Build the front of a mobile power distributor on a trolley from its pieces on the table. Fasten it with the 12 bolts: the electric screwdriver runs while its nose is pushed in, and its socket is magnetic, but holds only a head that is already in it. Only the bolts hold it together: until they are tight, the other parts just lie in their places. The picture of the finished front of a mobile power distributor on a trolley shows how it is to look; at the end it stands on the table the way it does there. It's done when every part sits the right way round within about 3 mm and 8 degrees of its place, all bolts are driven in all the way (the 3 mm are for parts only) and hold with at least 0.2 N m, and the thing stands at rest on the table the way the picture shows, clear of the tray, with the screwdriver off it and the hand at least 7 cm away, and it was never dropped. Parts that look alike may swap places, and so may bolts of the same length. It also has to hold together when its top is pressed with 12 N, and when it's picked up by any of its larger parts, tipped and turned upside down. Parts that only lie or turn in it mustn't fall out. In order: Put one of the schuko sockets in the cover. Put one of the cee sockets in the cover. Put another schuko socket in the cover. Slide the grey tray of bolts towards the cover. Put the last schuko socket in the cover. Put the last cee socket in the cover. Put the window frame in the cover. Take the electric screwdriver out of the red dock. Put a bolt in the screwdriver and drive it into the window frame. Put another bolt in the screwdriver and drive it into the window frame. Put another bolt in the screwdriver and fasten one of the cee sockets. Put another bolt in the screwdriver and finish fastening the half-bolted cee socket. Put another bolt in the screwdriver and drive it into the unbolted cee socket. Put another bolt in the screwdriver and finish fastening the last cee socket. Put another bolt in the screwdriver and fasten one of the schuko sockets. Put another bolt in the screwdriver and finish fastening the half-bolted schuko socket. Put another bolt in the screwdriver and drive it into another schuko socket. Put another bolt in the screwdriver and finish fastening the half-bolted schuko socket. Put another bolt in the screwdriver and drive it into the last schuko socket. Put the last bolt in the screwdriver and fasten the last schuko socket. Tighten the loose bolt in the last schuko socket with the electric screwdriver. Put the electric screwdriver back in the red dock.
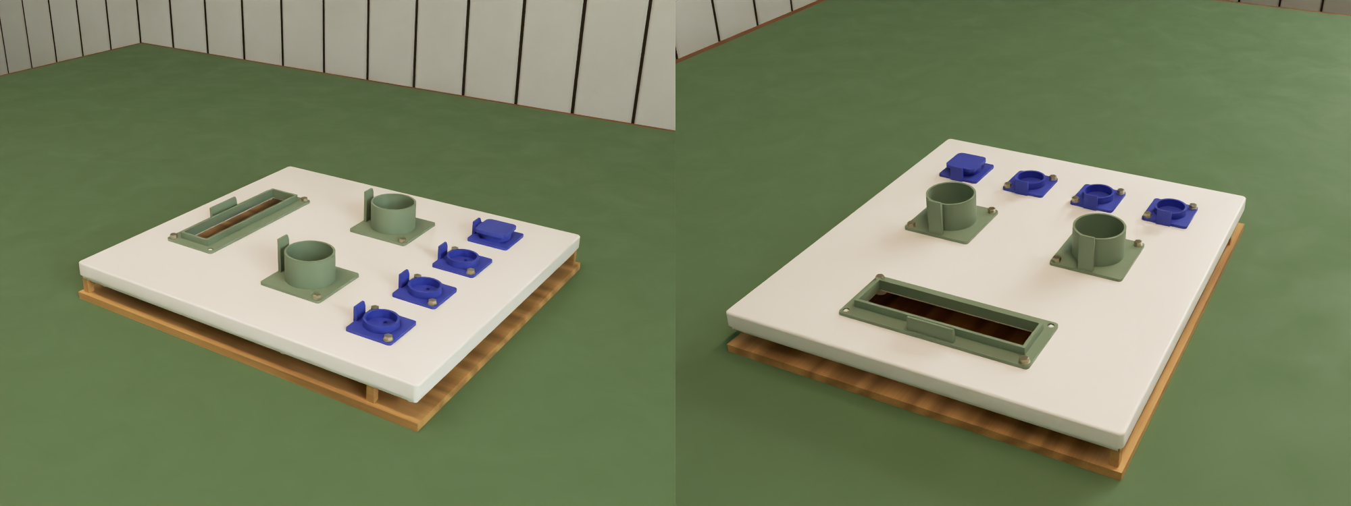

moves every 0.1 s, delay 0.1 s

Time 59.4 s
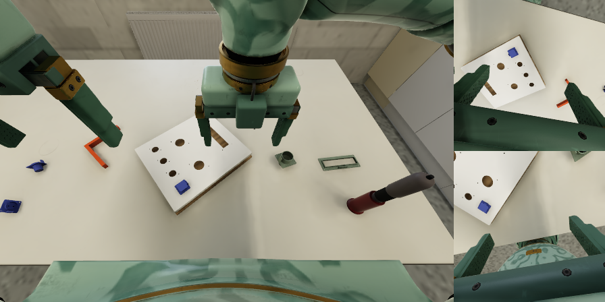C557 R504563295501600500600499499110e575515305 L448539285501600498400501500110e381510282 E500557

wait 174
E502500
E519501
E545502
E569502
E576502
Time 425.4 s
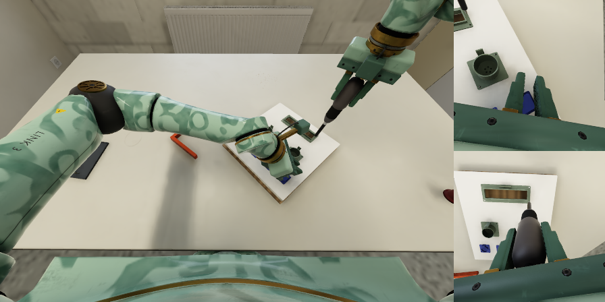C558 R573578336500600499581500442034e618520279 L550611302570571504509497400014e446554307 E500558

R499502499 L514516499502495502500
L507514500501497501500
L502511500
L500509499
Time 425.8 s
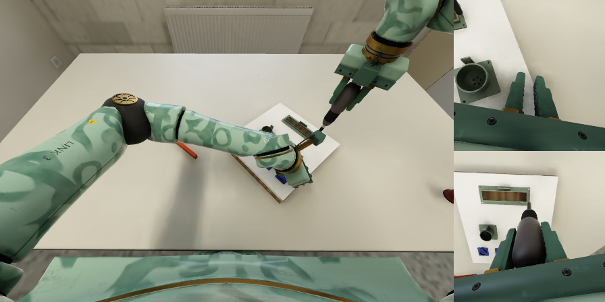C558 R573580336500600499581500442034e618521279 L556618302568573510516500401014e452558305 E500558

L500506500
L500503500
hold
hold
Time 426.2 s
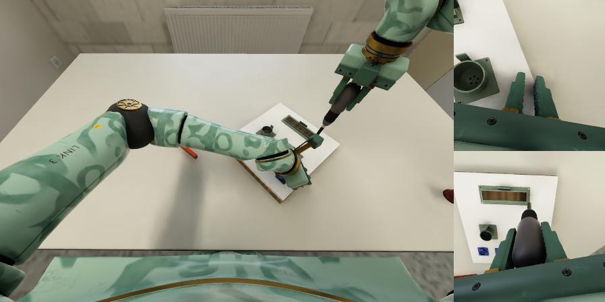C558 R573580336500600499581500442034e618521279 L556620302568573511516500401014e452559304 E500558

hold
hold
hold
hold
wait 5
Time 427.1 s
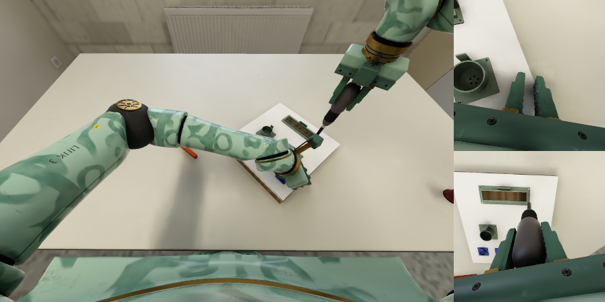C558 R573580336500600499581500442034e618521279 L556620302568573511516500401014e452559304 E500558

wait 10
R499499499
R498500499
R497500499
R496501499
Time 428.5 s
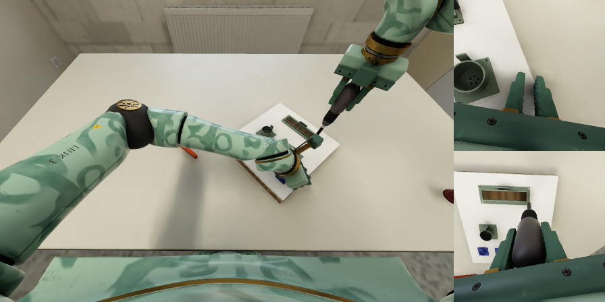C558 R572580336500600499581500442034e618521279 L556620302568573511516500401014e452559304 E500558

R496501499
R497501499
R498500499
R499500499
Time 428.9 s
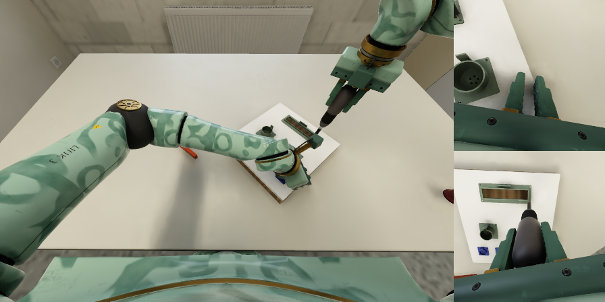C558 R571581336500600499581500442034e618521280 L556620302568573511516500401014e452559304 E500558

R500500500
R501500500
hold
R500500499
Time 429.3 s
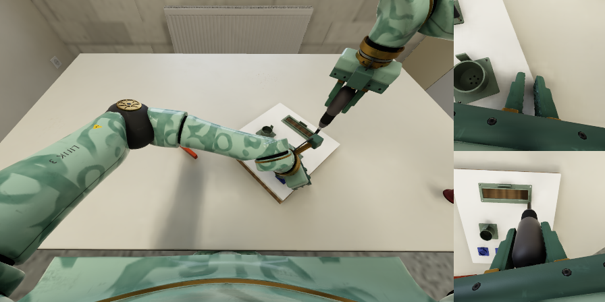C558 R571582336500600499581500442034e618521280 L556620302568573511516500401014e452559304 E500558

hold
R500500500
hold
R500500500
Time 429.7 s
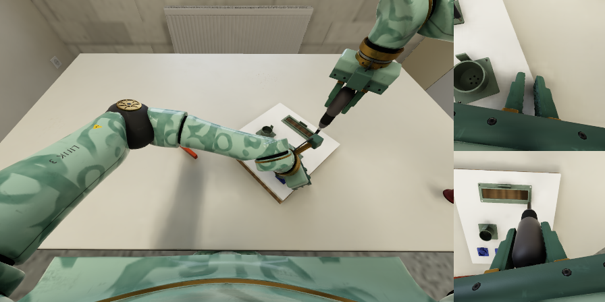C558 R571582336500600499581500442034e618522280 L556620302568573511516500401014e452559304 E500558

R500500500
R500500500
hold
hold
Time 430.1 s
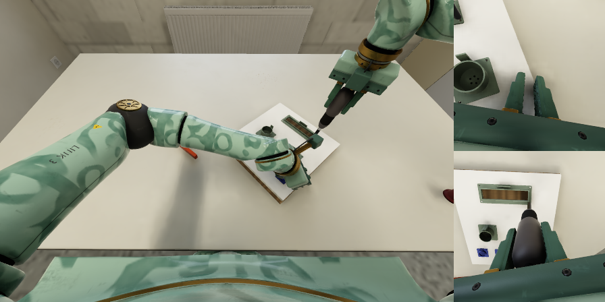C558 R571583336500600499581499442034e618522280 L556620302568573511516500401014e452559304 E500558

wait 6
R499499499
R499500499
R499501499
R499502500
